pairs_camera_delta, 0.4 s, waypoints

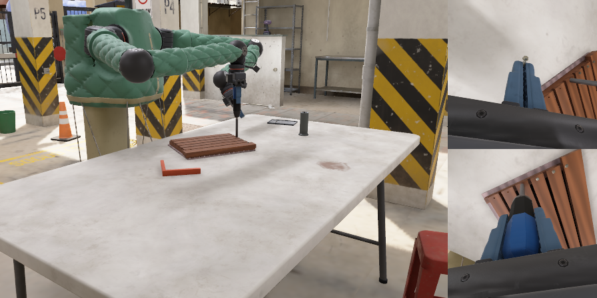R 56 -212 1788, 1 96 27, 26 26 -93, 31. L 85 -163 1984, 45 86 -24, -20 -16 -97, 2. Base. Camera 470, 0 -96 -27

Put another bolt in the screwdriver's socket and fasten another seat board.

R: position x=+0 y=+5 z=+1 rotation rx=-0.2 ry=+0.2 rz=-0.5 grip=-31 | L: position x=-48 y=+22 z=-62 rotation rx=+4.4 ry=+19.5 rz=-11.6 grip=-2
